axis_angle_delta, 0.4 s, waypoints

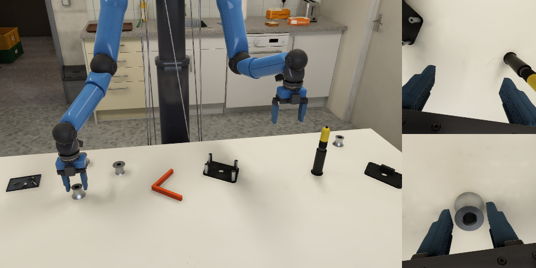R 503 -413 41, 0 0 -100, 0 100 0, 50. L 486 378 251, 0 0 -100, 0 100 0, 94. Base. Camera 1517 -119 802, -86 14 -49, 16 99 1

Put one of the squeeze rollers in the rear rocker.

right position: 0.0 0.0 -0.3; rotation: -1.00 0.06 0.02 0.5; gripper: 1.0
left position: 0.0 0.0 0.0
base: 0.0 0.0 0.0
